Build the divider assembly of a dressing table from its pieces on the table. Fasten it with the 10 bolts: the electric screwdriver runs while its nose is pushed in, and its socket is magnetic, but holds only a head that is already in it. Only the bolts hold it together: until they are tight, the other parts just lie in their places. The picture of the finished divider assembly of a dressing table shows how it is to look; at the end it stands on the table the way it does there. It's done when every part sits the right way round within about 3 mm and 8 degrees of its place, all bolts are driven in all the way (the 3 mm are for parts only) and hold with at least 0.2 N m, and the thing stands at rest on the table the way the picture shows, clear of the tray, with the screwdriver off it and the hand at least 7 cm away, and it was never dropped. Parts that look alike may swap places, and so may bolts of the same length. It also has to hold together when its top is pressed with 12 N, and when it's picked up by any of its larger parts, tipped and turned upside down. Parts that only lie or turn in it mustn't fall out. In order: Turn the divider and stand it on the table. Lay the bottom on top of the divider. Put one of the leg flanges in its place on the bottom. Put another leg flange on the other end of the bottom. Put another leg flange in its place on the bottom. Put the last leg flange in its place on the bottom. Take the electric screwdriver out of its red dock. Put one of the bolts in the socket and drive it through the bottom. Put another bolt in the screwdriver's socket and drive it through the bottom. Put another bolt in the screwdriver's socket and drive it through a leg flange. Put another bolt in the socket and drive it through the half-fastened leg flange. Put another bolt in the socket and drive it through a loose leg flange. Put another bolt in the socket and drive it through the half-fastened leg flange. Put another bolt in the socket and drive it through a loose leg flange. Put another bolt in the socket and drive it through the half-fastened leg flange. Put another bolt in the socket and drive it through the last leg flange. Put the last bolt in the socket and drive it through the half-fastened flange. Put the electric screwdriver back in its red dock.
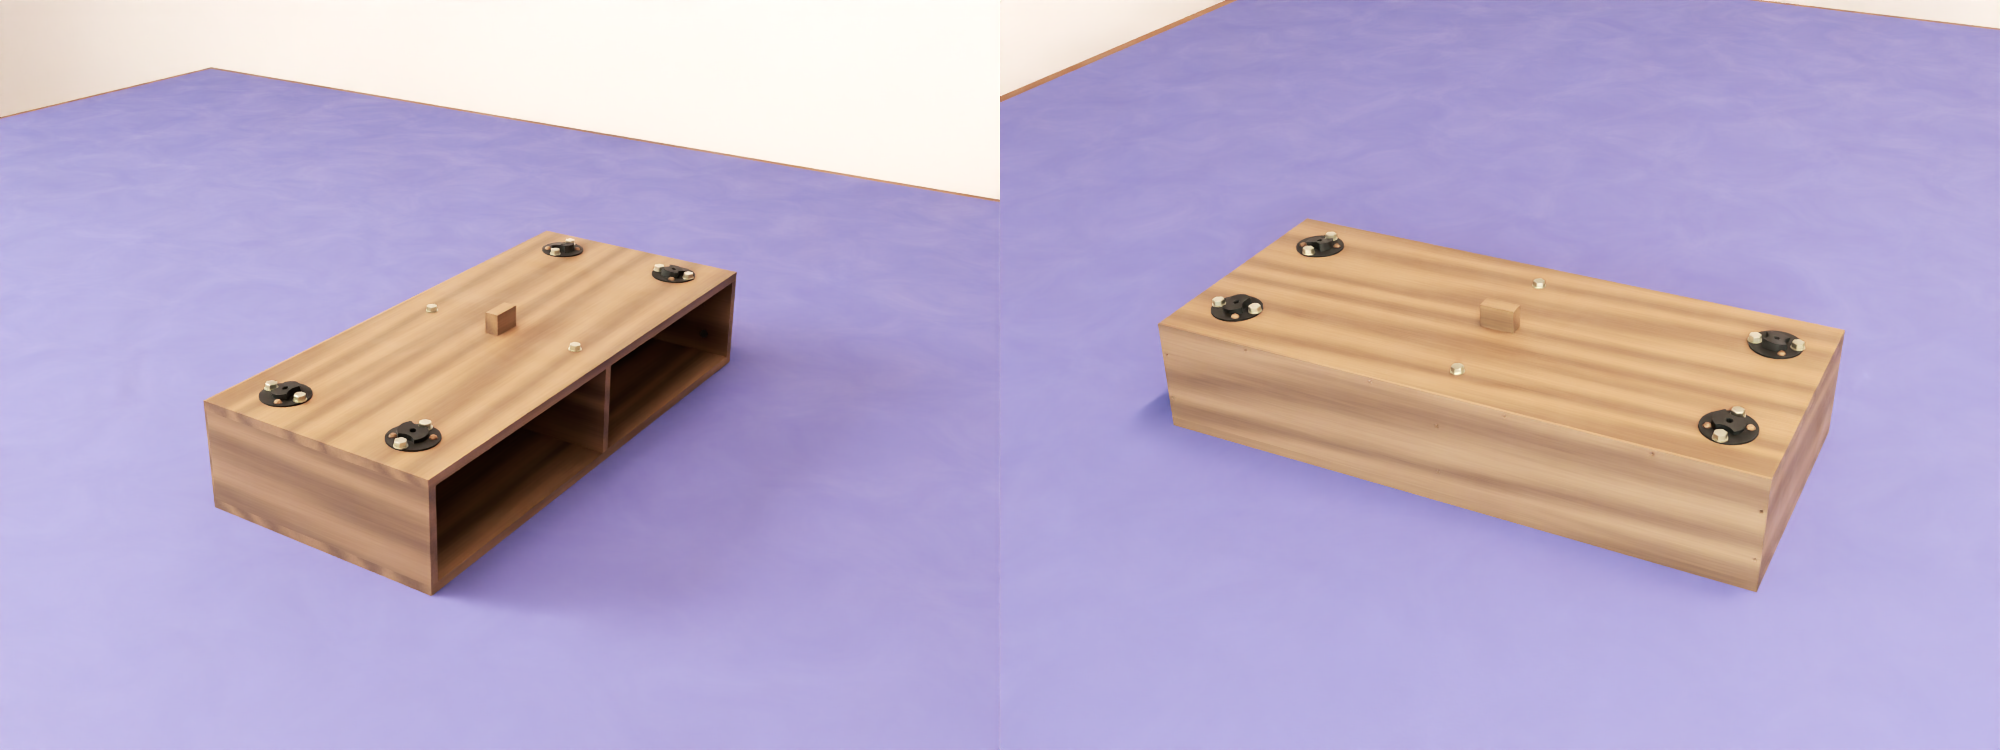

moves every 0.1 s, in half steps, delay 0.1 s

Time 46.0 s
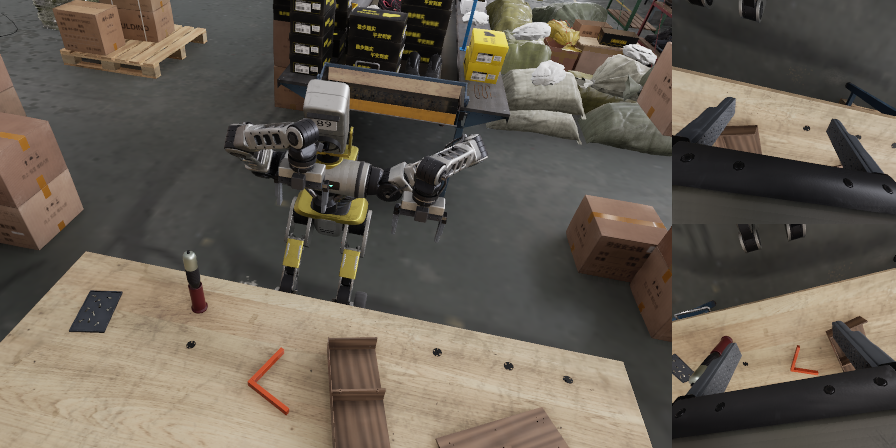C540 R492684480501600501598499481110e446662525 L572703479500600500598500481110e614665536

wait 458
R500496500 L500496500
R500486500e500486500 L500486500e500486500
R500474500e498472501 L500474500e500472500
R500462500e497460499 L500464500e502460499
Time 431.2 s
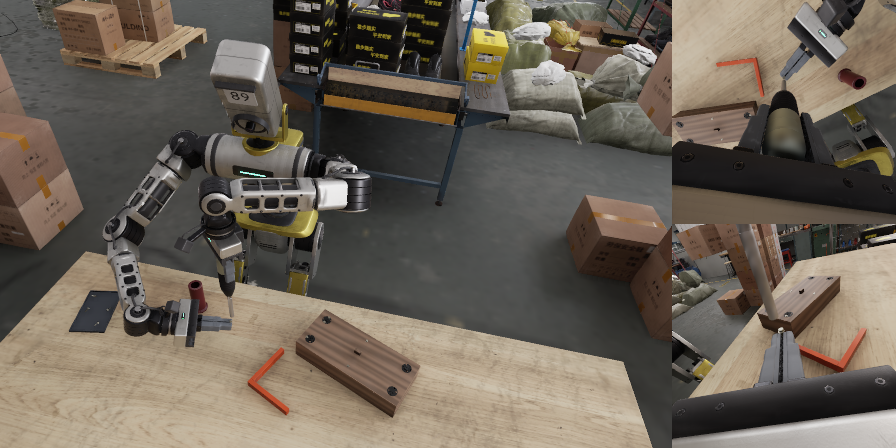C540 R454733419597521515516501401002e370713475 L454687420500600500443500582036e521642443

L500502500500476500500
L497502499499472498500
L497502499500472500500
L497502499500472500500e499490504
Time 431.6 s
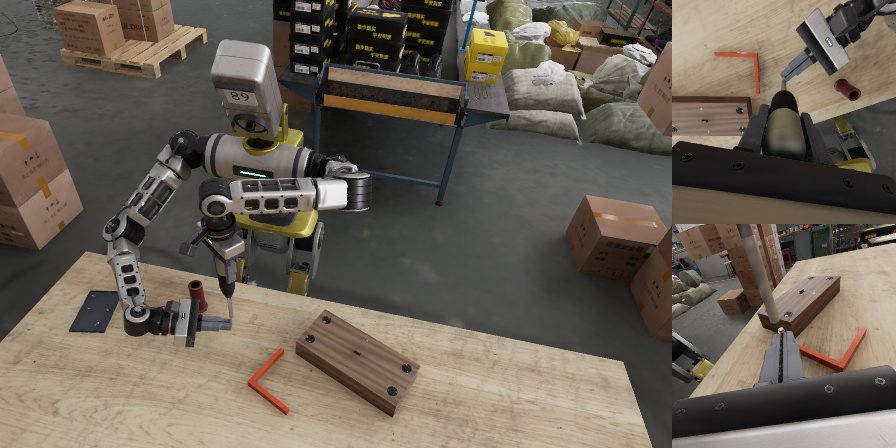C540 R454733419597521515516501401002e370713475 L454688419500600500429500570036e521641443

R500498500 L499502498498472501500
L497502499498472501500
L497502499500474500500
L497506499500480500500
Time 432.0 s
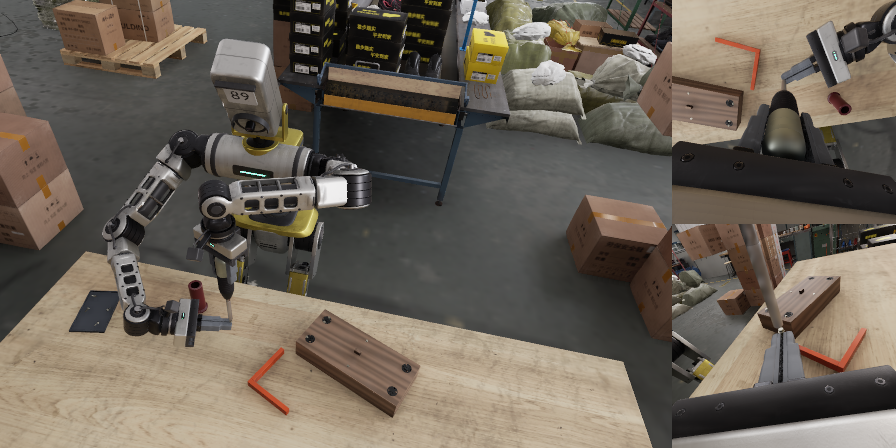C540 R454733419597521515516501401002e370712475 L454689419499600500416500554036e521640444

L499506498500488500500
L503504497
L504500499500498500500
L503500503
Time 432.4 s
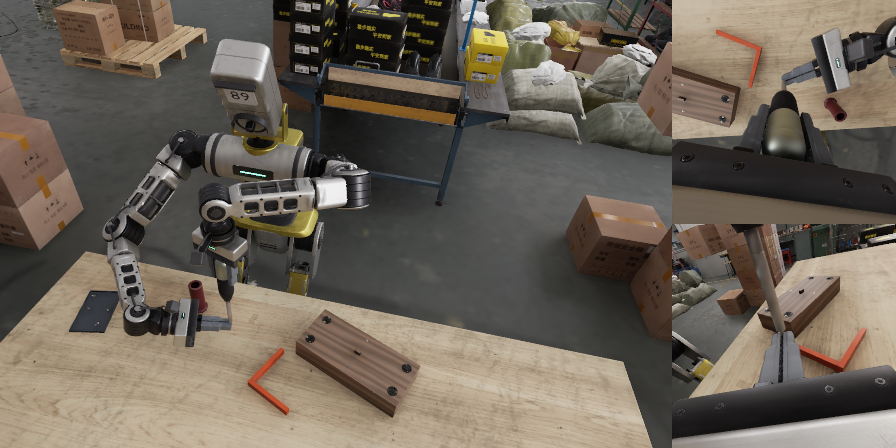C540 R454733419596521515515501401002e370712475 L454691418499600500412499547036e521640444

L502498506
L499496504
L497498503
L494498500
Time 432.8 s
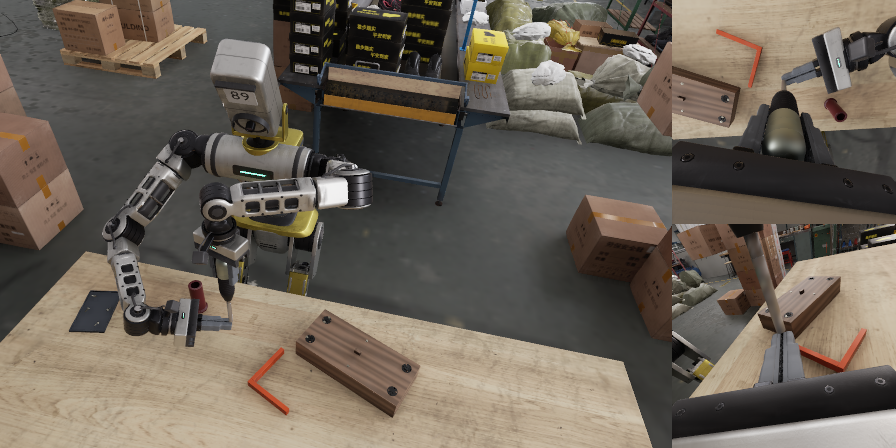C540 R454733419596521516516501401002e370712475 L454691419499600499412500547036e522640444

hold
L499496498
L501496497
L504496499
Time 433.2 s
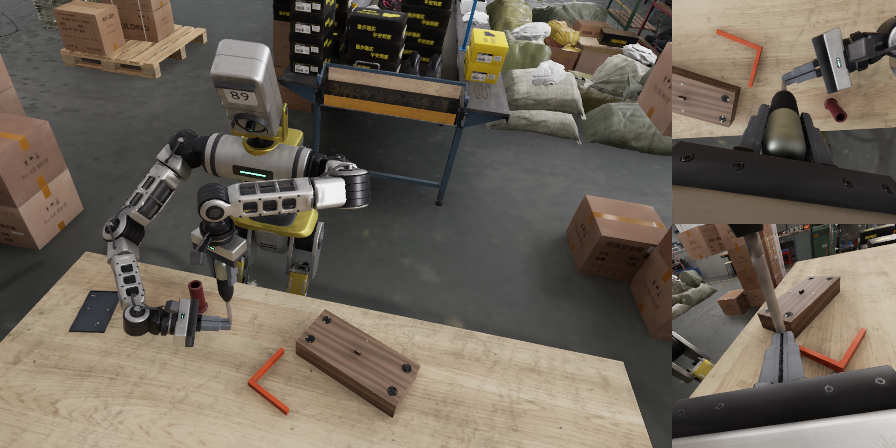C540 R453733419597521515516501401002e370712475 L453691419500600499412500547036e521640444

hold
L503498501
L501498502499498498500
L498498501499490498500
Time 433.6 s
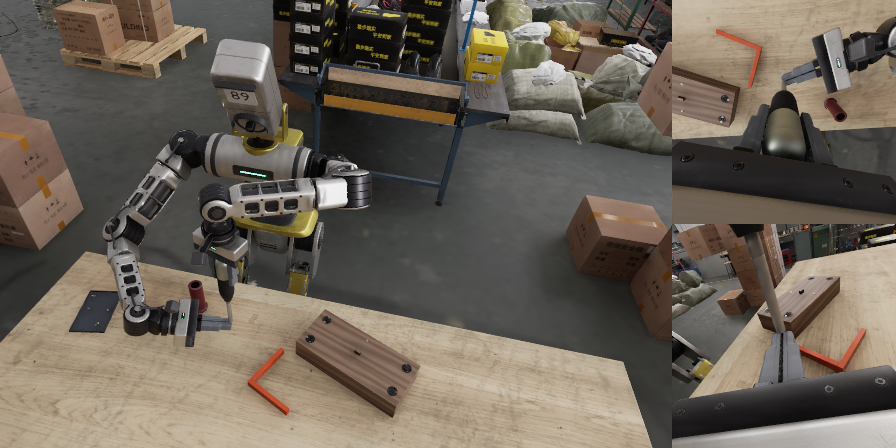C540 R454733419597521515516501401002e370712475 L454691419499600500412500547036e521640444

hold
L500498500500512500500
L501500502500522500500
L501500502500506500500
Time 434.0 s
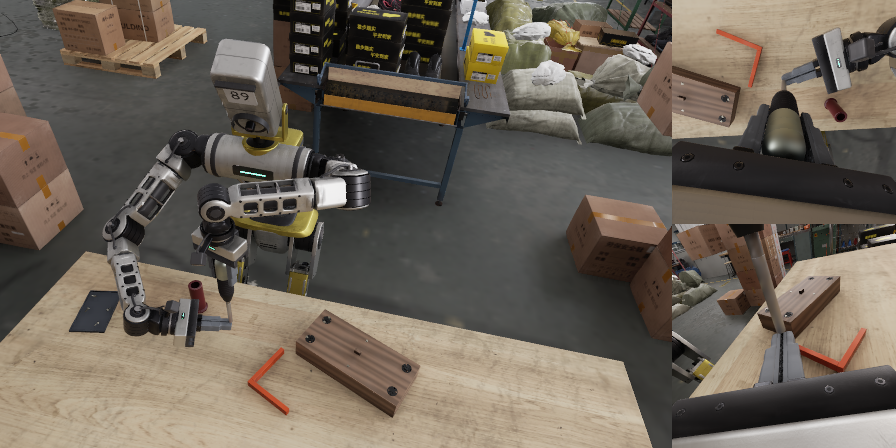C540 R454733419596521515516501401002e370712475 L454691419500600500413500549036e521640444

L500498500500492500500
L500498500500492500500
hold
hold
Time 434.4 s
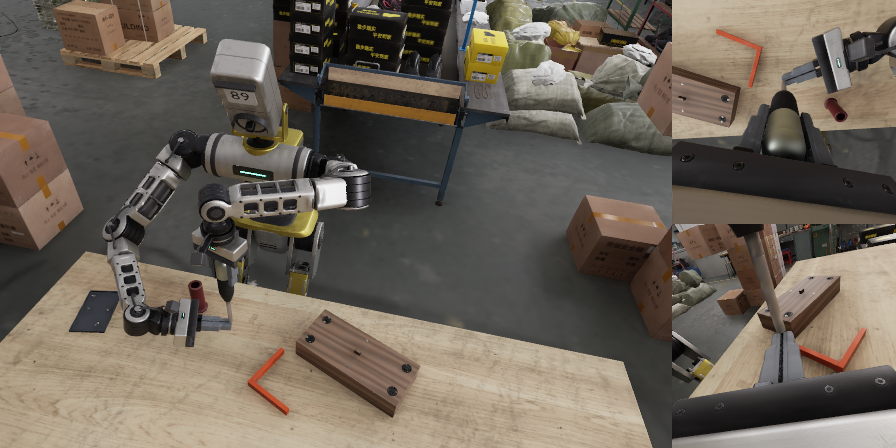C540 R454733419596521515516501401002e370712475 L454691419500600499412500547036e521640444

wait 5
R500500500499500498515
R500500500499500498507
hold
hold
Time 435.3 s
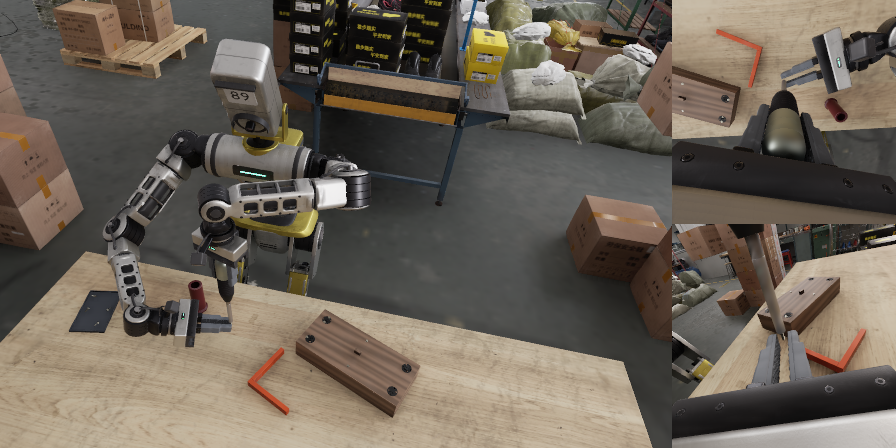C540 R454733419597521515516500401007e370713475 L454691419500600499412500547036e521640444

hold
hold
R498500501 L500496500
R482504498 L503482501
R461506496499500503500 L509468501
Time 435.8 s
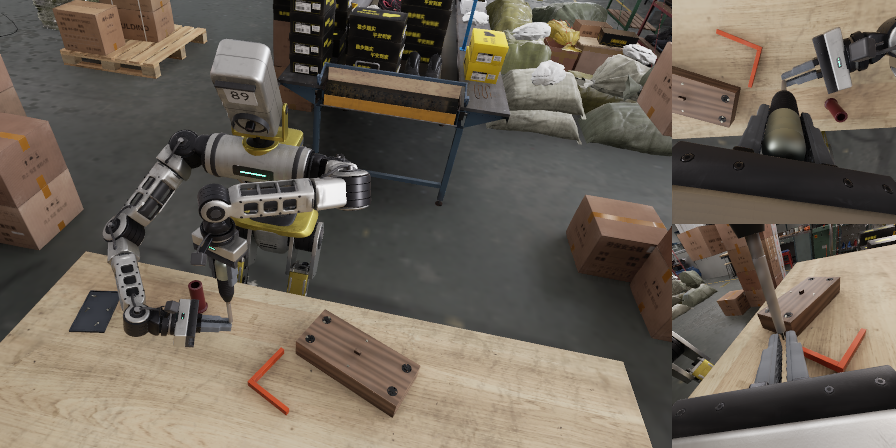C540 R453733419597521515516500401007e370713475 L454691419500600499412500547036e521640444

R435512501489500512500 L535478505
R418518507478502522500 L564502508
R408526514468500532500e430466536 L582520510
R401530519461498541500 L586524511e584512518
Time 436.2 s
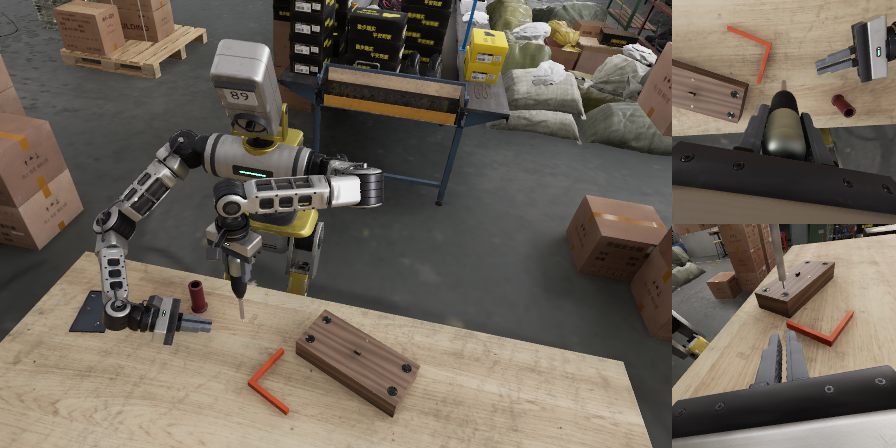C540 R438737419594533511515491402007e363710479 L463689420500600499412500547036e528640445

R398530522458496546500 L588526510
R398528524461494547500 L588528510
R398526524463490548500 L588528510
R398526522465488548500 L586526511
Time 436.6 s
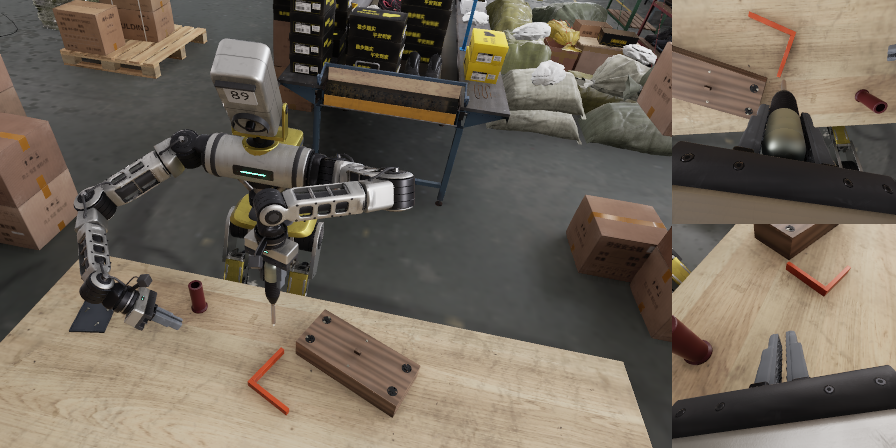C540 R416743424577564499526469409007e348701489 L482695422499600499412500547036e547644450

R396524522468486549500 L586526511
R394524523469484551500 L586528511e567530543
R393522521471482552500 L573534509
R394520523476482554500 L554538509
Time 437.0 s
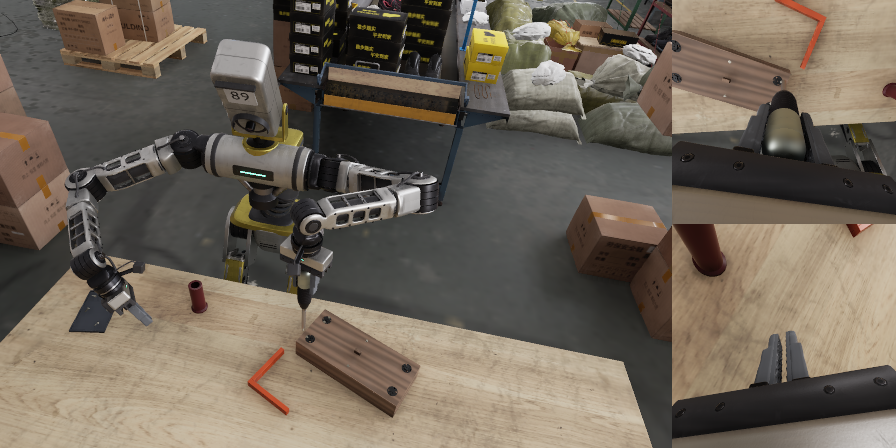C540 R393749429549586487549461422007e339694501 L501702425500600499412500547036e563651458

R391518522481480555500 L529536505502500499500
R391520522482480554500 L511528502
R391520520485478556500 L502514499
R391520522487478555500 L500504500
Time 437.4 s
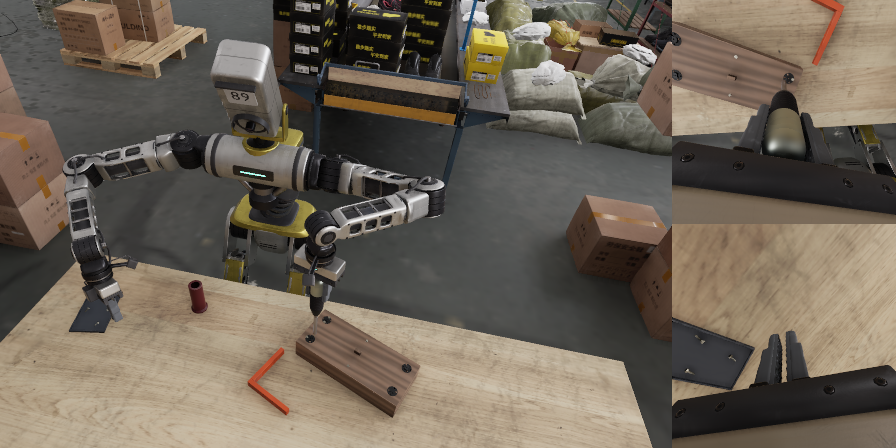C540 R370753433513596477573475437007e334689510 L507709426500600500412500547036e569656462

R405526519491482549500
R425536517494488540500
R456538508498492524500
R482534504e501502496
